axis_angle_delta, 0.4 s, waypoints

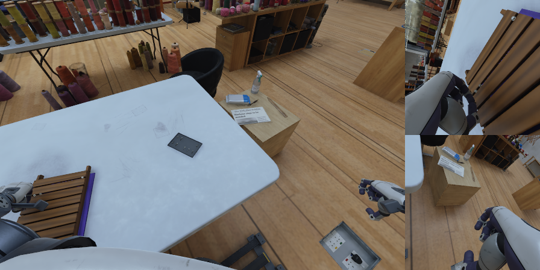R 419 -448 129, 0 0 -100, 100 0 0, 26, tips 16 18 107, 16 76 107, 6 44 75, -10 40 66, -21 39 59. L 201 683 57, -19 38 -90, -89 -45 0, 0, tips 18 -41 105, 19 -54 107, 7 -45 62, -10 -43 56, -22 -42 51. Base. Head 12 49. Camera 126 16 683, 64 14 -76, 21 -98 0

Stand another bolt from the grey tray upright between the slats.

right position: 0.0 0.0 0.0; gripper: 2.6; thumb: 0.0 0.0 0.0; index: 0.0 0.0 0.0; middle: 0.0 0.0 0.0; ring: 0.0 0.0 0.0; little: 0.0 0.1 0.1
left position: -0.1 0.3 0.0; rotation: 0.89 0.19 -0.41 0.5; thumb: 0.1 -0.5 -0.3; index: 0.1 0.4 -0.2; middle: 0.0 0.0 0.0; ring: 0.0 0.0 0.0; little: 0.0 0.0 0.0
base: 0.0 0.0 0.0
head: -0.1 0.0
